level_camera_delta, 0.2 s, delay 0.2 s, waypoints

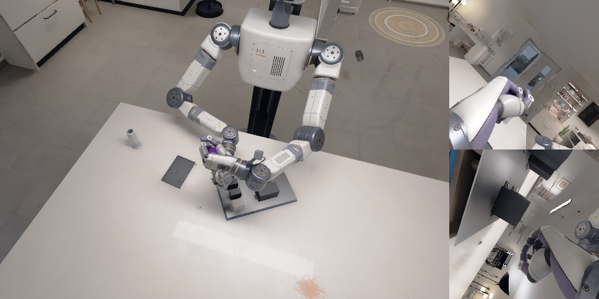R -28 907 449, -73 16 -66, 67 1 -74, 0, tips 18 40 106, 20 53 108, 6 45 63, -10 43 57, -22 42 51. L -56 690 513, -47 -4 88, 86 20 47, 0, tips 37 -65 102, 20 -36 71, 5 -34 71, -9 -29 69, -21 -28 68. Base. Camera 1784, 2 83 56, 100 -2 0

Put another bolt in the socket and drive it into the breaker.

R500501501500499500500t500505497i501494497m500499501r500500500l500500501 L499500500499499500500t497495497i501492484m500492484r499487479l498487478 B500499500
